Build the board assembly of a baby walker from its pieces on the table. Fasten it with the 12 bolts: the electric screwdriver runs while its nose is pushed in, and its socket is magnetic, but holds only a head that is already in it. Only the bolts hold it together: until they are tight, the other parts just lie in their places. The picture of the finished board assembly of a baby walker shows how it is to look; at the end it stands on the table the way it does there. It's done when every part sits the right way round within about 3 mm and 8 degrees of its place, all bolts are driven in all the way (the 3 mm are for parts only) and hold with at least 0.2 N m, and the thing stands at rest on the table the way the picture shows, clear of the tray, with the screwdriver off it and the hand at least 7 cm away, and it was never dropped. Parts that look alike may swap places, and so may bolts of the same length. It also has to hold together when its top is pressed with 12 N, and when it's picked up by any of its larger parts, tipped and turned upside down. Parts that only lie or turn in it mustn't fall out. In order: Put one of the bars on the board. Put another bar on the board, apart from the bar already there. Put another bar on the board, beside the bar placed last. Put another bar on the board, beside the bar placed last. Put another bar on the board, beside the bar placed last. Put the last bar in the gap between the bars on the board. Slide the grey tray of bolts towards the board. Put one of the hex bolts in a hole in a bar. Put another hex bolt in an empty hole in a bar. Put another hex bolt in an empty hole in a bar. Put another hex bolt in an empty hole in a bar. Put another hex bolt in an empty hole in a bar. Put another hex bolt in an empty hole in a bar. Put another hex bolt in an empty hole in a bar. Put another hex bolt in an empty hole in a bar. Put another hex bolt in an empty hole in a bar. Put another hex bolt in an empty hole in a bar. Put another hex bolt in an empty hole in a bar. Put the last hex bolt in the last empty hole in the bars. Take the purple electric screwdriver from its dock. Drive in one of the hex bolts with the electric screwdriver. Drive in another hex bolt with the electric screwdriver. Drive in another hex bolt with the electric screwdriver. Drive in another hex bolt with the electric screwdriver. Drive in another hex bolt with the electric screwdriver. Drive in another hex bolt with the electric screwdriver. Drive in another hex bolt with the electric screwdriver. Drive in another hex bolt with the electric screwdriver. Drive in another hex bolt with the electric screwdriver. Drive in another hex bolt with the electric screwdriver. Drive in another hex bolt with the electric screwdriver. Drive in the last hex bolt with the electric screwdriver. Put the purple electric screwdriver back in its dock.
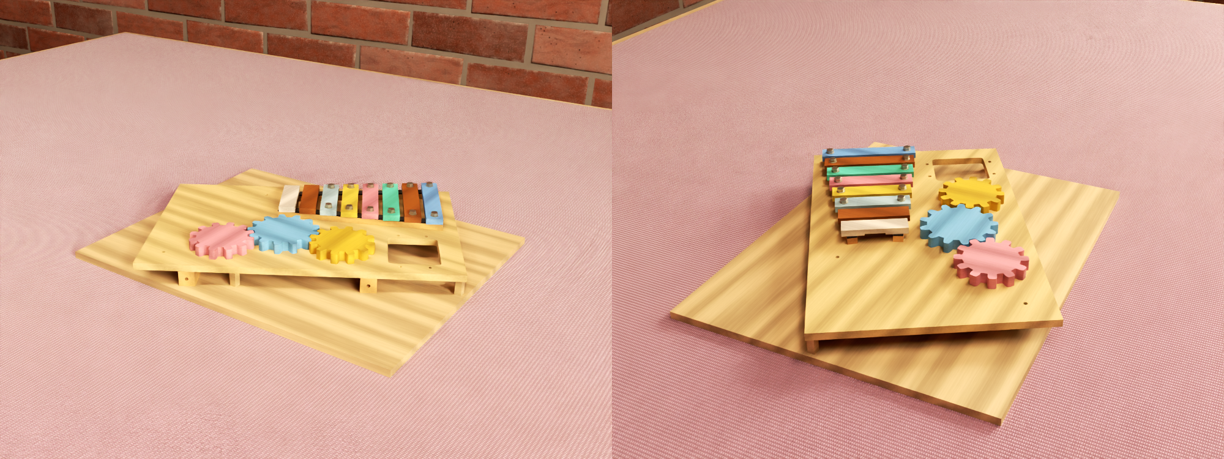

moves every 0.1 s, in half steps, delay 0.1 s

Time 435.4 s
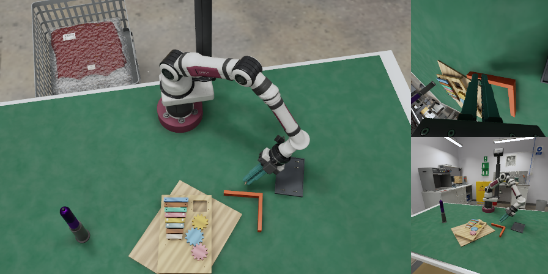C560 R529865420439577480577551463006

R449492478524460529500
R448490476525460531500
R448490476525460531500
R449492478527462530500
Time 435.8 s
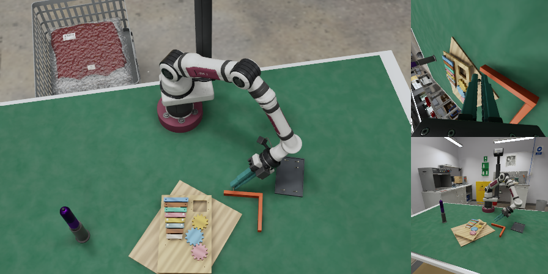C560 R517863415431567474570571497006

R449492481528464531500
R449492481528464531500
R450492480530464530500
R450492480531466532500
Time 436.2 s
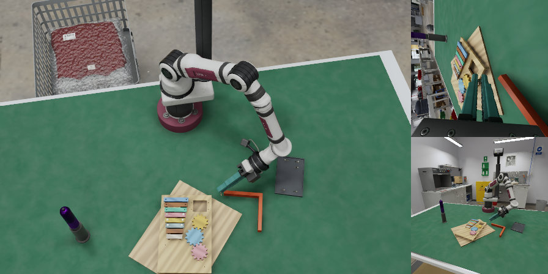C560 R506862410425558467549581530006

R449494481531468532500
R450494482531468532500
R450492482532468533500
R450492482532468533500
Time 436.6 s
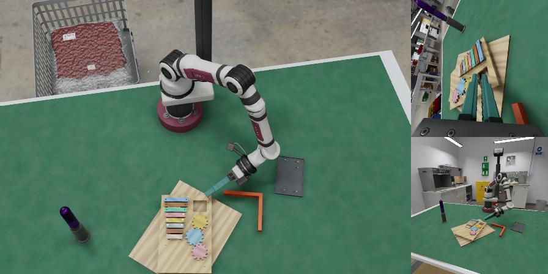C560 R495860406422549461520579558006

R451492484534470532500
R451494484534470532500
R448494484534472532500
R448494484535472534500
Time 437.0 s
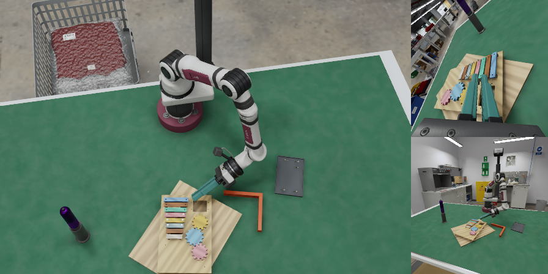C560 R484858402421541454487562577006

R449494485535472534500
R451494487535474534500
R451494487535474534500
R449496485535474534500
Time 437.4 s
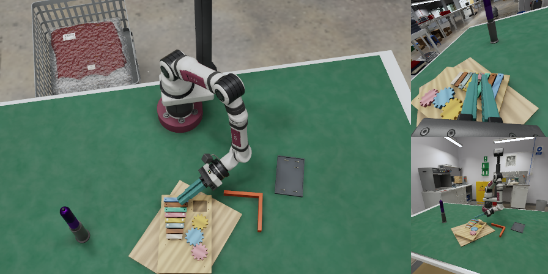C560 R473857399422534448458533585006

R452504486534476532500
R457514489530480527500
R472520493519486519500
R490524497508494507500
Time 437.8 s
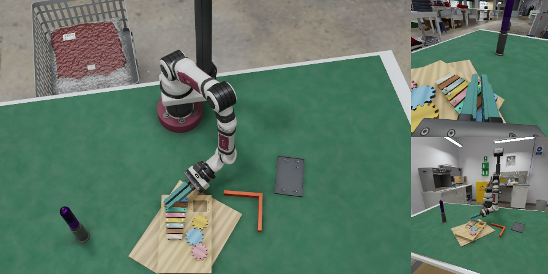C560 R463858396424530443441502581006

R497516500
R500506500
hold
R500500500
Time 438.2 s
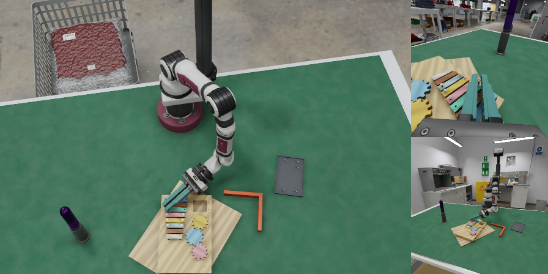C560 R462861396424530442440500580006

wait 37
R503504500501498502500
R503508500503498500500
hold
hold
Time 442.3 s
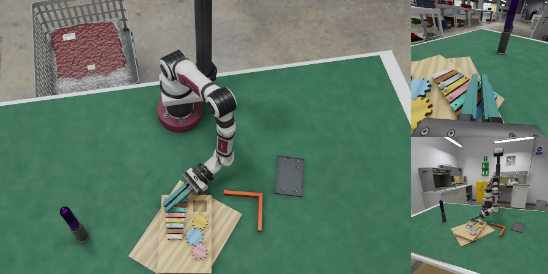C560 R463862396424530442439499579006

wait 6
R500502500
R500504500
R500506500
R500508500
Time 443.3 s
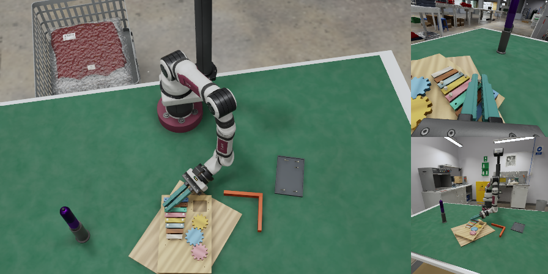C560 R462863396425531442439499579006

R500508500
R500506500
R500506500
hold
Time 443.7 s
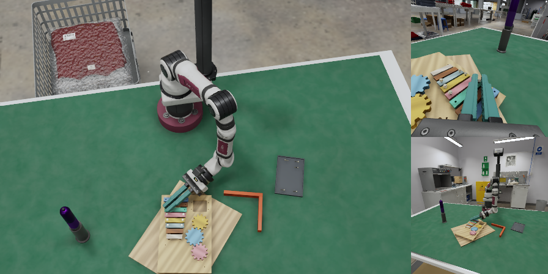C560 R463864396425531442439499579006

hold
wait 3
R500502500500500500515
R500502500500500500507
hold
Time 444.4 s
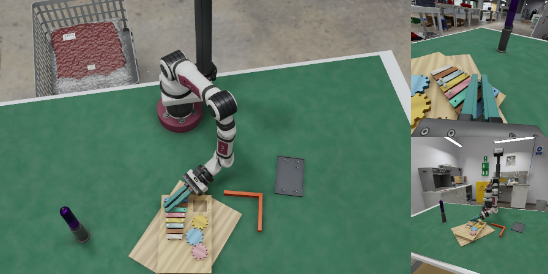C560 R463864396424530442439499579006

hold
hold
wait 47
R500490500499500498500
R503474500498502497497
